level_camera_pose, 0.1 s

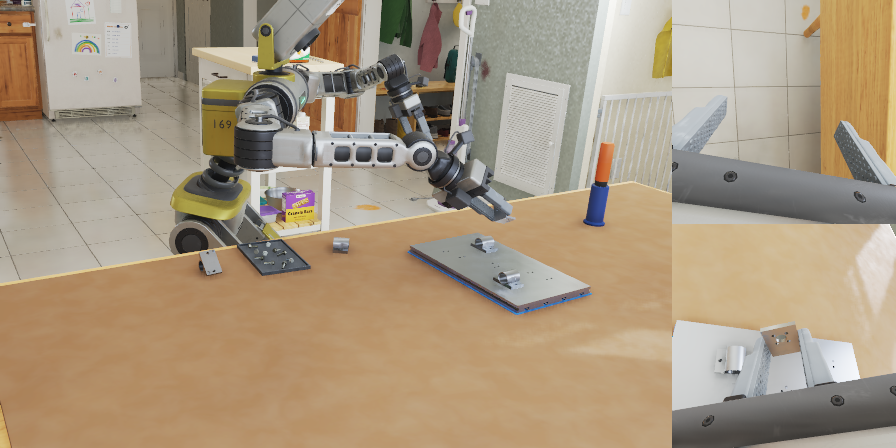R 331 420 1286, 81 57 15, 51 -55 -66, 29. L 252 428 1948, 45 89 -5, 28 -19 -94, 110. Base. Camera 1285, 2 34 94, 100 -4 0
R583605571581557515551445434029 L563607737545589495528481406110 B500500500

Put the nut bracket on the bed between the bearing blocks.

R580608565581551527550461423000
